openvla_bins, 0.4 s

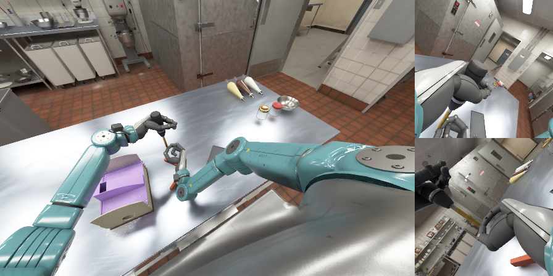R -190 44 644, -85 -49 20, 52 -66 55, 0, tips 19 40 106, 19 53 107, 7 45 64. L -130 -51 532, 97 14 18, 0 79 -62, 0, tips 15 -44 122, 21 -48 125, 5 -40 122. Base. Head -31 49. Camera 673, 0 -66 -75

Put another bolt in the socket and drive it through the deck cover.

128 128 128 128 128 128 0 128 128 128 128 128 128 128 128 128 129 127 129 128 128 128 0 128 128 128 128 128 128 128 128 128 128 128 128 128 128
